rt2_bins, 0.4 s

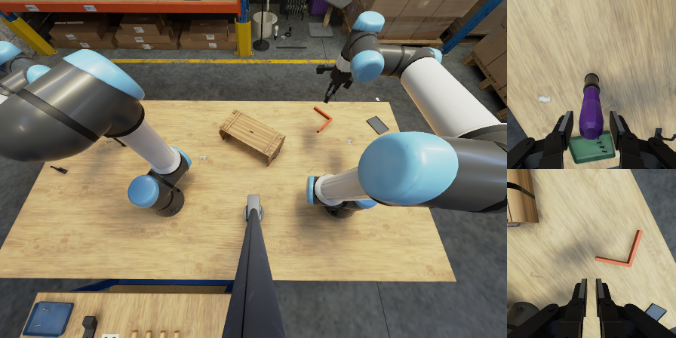R 482 -330 261, 0 1 -100, 83 -56 -1, 11. L 391 733 229, 0 0 -100, -94 33 0, 46. Camera -103 0 839, 38 0 -93, 1 -100 0

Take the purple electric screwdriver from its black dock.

0 128 128 128 128 128 128 222 128 129 108 128 128 128 117
